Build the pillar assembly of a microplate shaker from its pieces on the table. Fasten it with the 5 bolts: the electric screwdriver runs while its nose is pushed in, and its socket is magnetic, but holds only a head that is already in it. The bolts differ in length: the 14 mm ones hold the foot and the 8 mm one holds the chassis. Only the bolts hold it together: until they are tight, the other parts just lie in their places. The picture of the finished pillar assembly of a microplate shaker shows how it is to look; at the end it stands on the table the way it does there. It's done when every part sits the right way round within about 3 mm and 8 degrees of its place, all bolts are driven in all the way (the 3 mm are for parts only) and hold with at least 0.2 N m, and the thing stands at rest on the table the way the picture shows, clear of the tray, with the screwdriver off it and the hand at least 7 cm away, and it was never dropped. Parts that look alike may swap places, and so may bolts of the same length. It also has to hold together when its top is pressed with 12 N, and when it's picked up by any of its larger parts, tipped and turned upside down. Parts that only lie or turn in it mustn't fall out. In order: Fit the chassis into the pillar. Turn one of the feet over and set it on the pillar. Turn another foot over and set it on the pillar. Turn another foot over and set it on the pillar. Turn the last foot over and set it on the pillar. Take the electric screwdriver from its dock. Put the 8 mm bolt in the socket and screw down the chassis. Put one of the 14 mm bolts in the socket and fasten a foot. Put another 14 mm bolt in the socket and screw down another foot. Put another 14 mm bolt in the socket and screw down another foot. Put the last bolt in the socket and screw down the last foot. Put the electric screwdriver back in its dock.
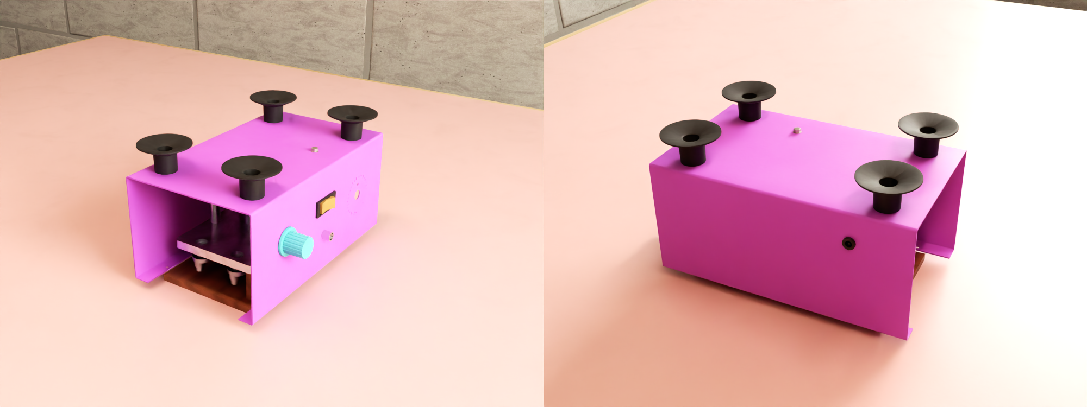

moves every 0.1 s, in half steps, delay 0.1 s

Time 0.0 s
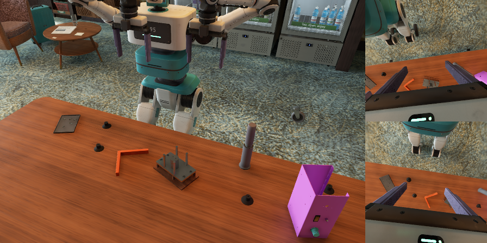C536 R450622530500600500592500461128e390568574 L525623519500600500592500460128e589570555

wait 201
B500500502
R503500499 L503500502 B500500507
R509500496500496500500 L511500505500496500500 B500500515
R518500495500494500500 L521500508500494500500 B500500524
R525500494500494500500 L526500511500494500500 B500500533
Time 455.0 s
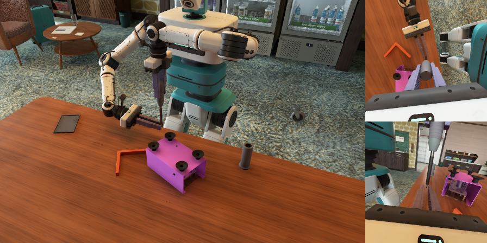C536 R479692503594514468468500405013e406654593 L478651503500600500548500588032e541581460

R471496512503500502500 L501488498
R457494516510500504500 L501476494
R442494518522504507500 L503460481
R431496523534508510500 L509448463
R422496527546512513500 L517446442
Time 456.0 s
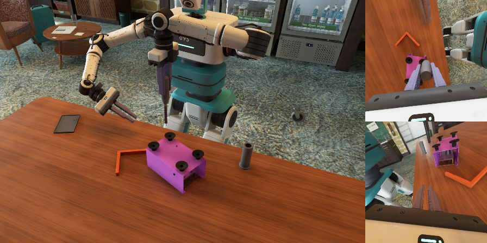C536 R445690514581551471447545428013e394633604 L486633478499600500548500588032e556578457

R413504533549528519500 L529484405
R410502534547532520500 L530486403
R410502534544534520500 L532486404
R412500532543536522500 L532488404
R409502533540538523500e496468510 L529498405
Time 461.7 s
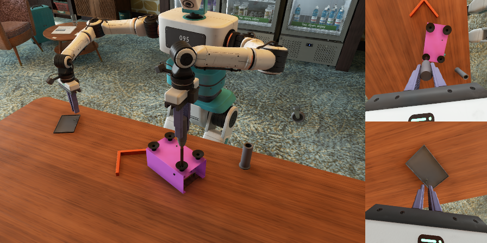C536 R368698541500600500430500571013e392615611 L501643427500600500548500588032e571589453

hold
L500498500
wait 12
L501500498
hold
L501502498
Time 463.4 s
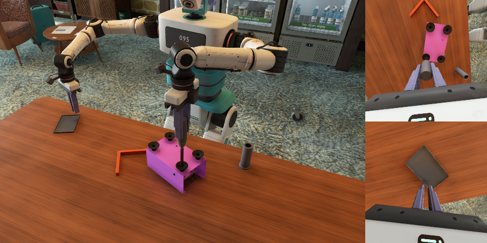C536 R368698541500600500430500571013e392615611 L501643427500600500548500588032e571589453

hold
L500502500
L500504500
hold
L499500502
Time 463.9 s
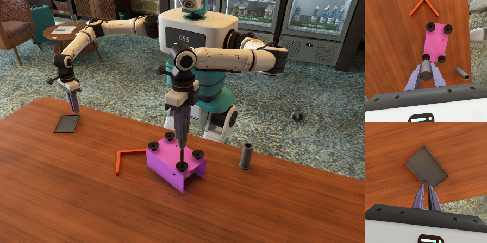C536 R368698541500600500430500571013e392615611 L501644427500600500548500588032e571590453

L499500502
hold
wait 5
L500498500
L499496502
hold
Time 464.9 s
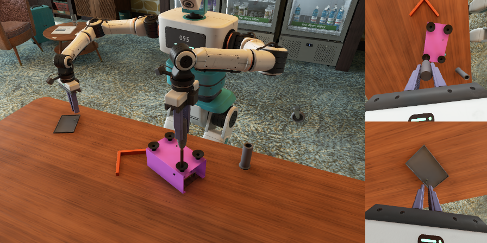C536 R368698541500600500430500571013e392615611 L501644427500600500548500588032e571590453

L499496502
L501500503
L500502500
L498502499
hold
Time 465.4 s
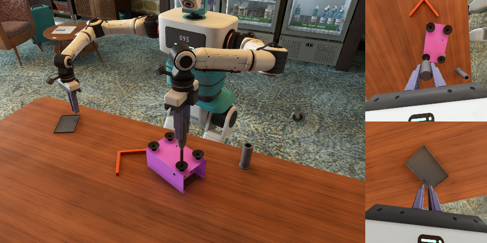C536 R368698542500600500430500571013e392615611 L501644427500600500548500588032e571590453

L498500499
L499500497
L502500497
L504500498
L504500500
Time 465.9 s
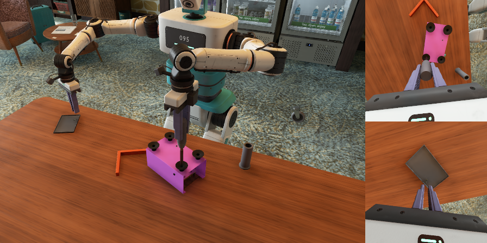C536 R368698542500600500430500571013e392615611 L501644427500600501548500588032e571590453

L503500502
L501500503
L498500503
hold
L499500502
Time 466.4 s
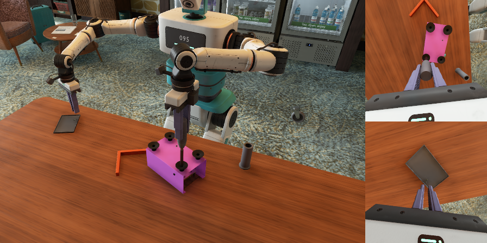C536 R368698541500600500430500571013e392615611 L501644428499600500548501588032e572590453

L498500499
L499498497
hold
L502500501
hold
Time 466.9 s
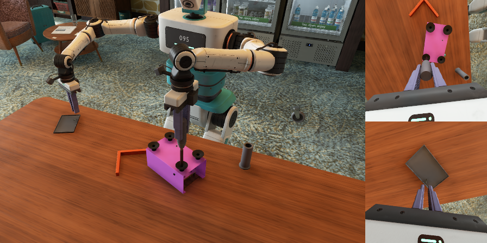C536 R368698541500600500430500571013e392615611 L501644427500600500548500588032e571590453

hold
hold
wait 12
L500504500
L500506500
L500510500
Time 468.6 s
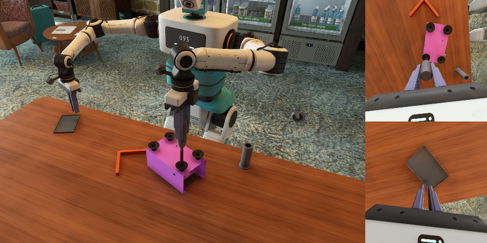C536 R368698542500600500430500571013e392615611 L501644428499600500548501588032e572590453

L500510500
L500510500
L500510500
hold
hold
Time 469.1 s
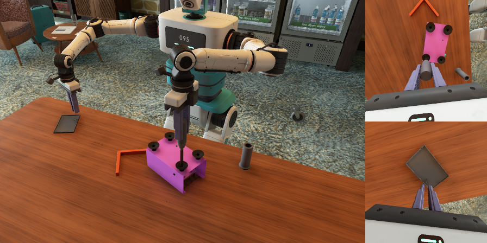C536 R368698542500600500430500571013e392615611 L501645428500600499548501588032e571590453

L501508498
hold
hold
L501508498
hold
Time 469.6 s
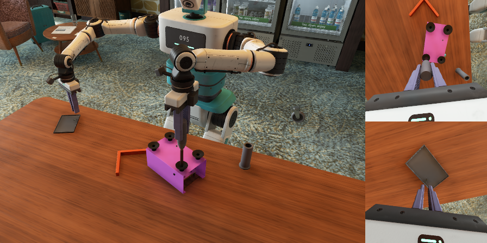C536 R368698542500600500430500571013e392615611 L501645428499600500548501588032e572590453

hold
hold
hold
hold
hold
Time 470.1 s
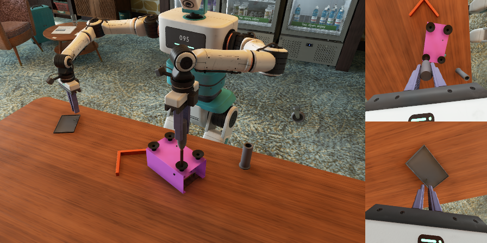C536 R368698542500600500430500571013e392615611 L501645427499600500548500588032e572590453

hold
hold
hold
hold
hold
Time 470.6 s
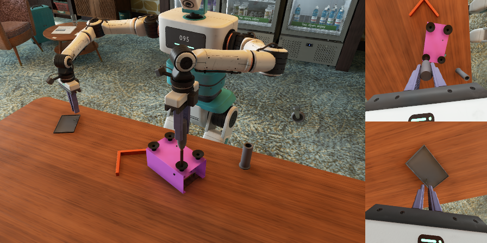C536 R368698542500600500430500571013e392615611 L501645427499600500548500588032e572590453

hold
hold
hold
hold
L503508499
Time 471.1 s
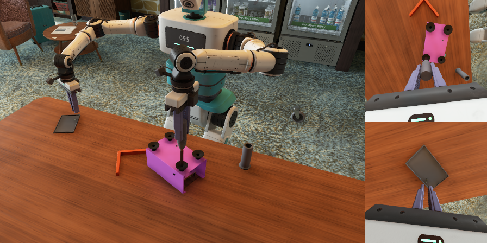C536 R368698542500600500430500571013e392615611 L501645427499600500548500588032e572590453

L500508500
hold
hold
L500508500
hold
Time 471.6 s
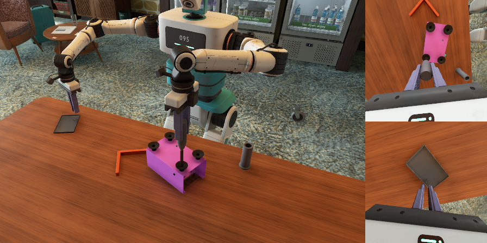C536 R368698542500600500430500571013e392615611 L501645428500600500548501588032e572591453

hold
hold
hold
hold
L499508497
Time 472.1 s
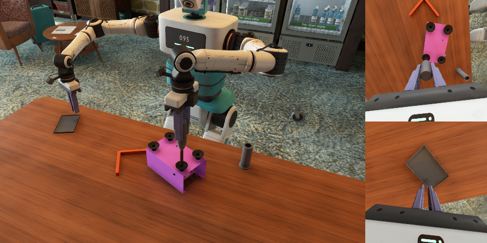C536 R368698542500600500430500571013e392615611 L501646428500600500548501588032e572591453

hold
hold
L500508500
hold
hold
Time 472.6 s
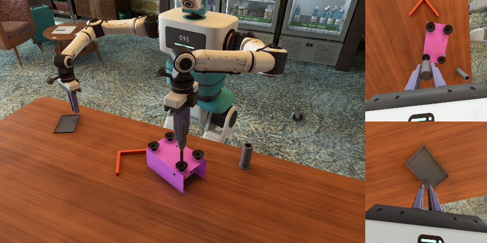C536 R368698542500600500430500571013e392615611 L501646427500600500548500588032e571591453

hold
L501508498
hold
hold
hold
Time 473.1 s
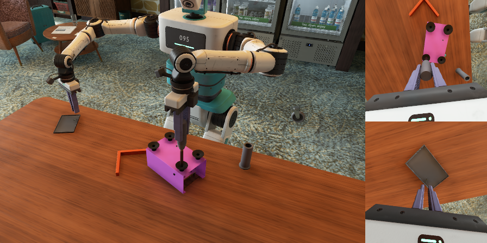C536 R368698542500600500430500571013e392615611 L501646427500600500548500588032e572591452

hold
hold
hold
hold
hold
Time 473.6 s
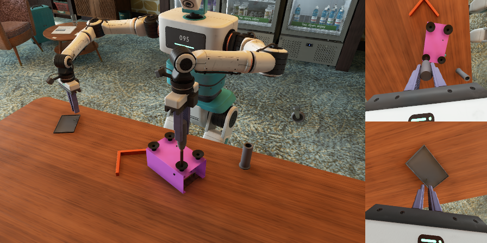C536 R368698542500600500430500571013e392615611 L501646427500600500548500588032e572591452

hold
hold
hold
hold
L500508500
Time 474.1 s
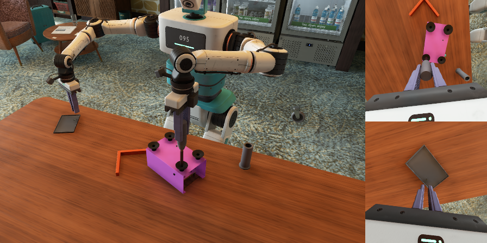C536 R368698542500600500430500571013e392615611 L501646427499600500548500588032e572591452

hold
hold
hold
hold
hold
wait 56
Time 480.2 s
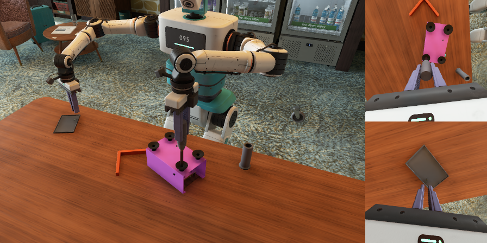C536 R368698542500600500430500571013e392615611 L501646427500600500548500588032e572591452

hold
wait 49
R495508492 L500506500
R488516485500498500503 L500502500
R482528479 L498498499
R479538477500498500500 L498494499
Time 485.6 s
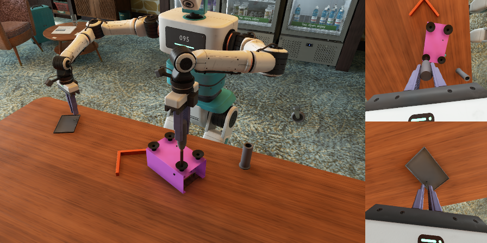C536 R366700540500600500429500571013e391616609 L501646427500600500548500588032e572591453

R483538482500498500497e496508469 L500490500
R490530489 L500482500
R493518496 L500470500
R497514501500498500506 L500468500
R499510502500498500500 L500474500
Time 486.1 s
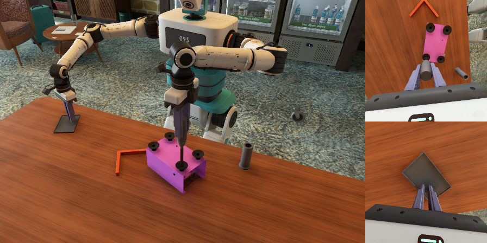C536 R363708536500600500429500570012e391618603 L501642427500600500548500588032e571590453

R499506502 L500480500
L499488502
hold
hold
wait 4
R500500500500500500497
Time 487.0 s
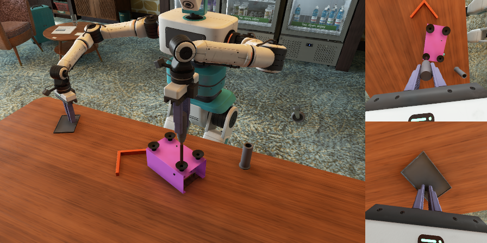C536 R363709536500600500428500570012e391619603 L501638427500600500548500588032e570588453

hold
R500500500500500500508
hold
hold
R500500500500500500497
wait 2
